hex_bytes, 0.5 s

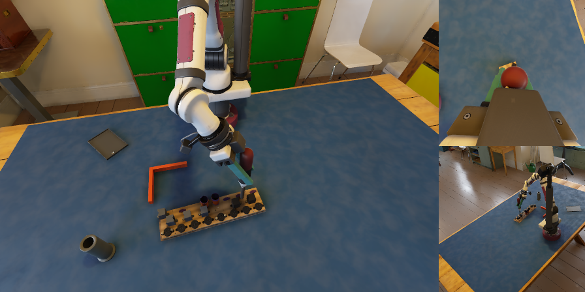R 60 438 274, 50 86 -8, -16 0 -99, 31. Camera 614, -2 77 64, 100 3 0

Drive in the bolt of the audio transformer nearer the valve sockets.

7EE82881C8027F4801FFB
